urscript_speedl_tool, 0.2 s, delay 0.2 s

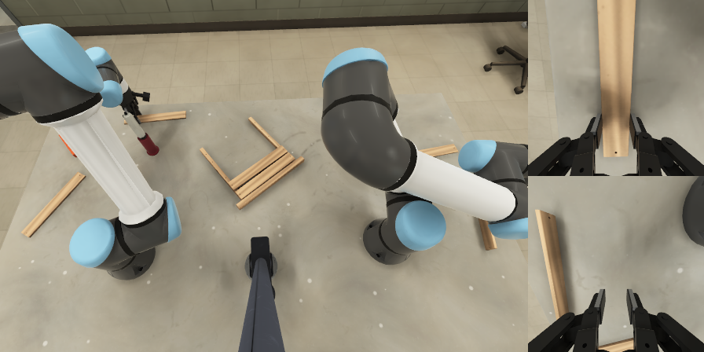R 628 736 287, 0 100 1, -99 0 13, 30. L -533 819 693, 1 100 0, 13 -1 -99, 37. Camera 844, 0 89 45, 100 0 0

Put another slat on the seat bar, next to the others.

speedl(in_tool([0.083, -0.018, 0.028, 0.00, 0.00, 0.00]), a=5) # right
rq_move(164) # right
speedl(in_tool([0.000, 0.000, 0.000, 0.00, 0.00, 0.00]), a=5) # left
rq_move(174) # left
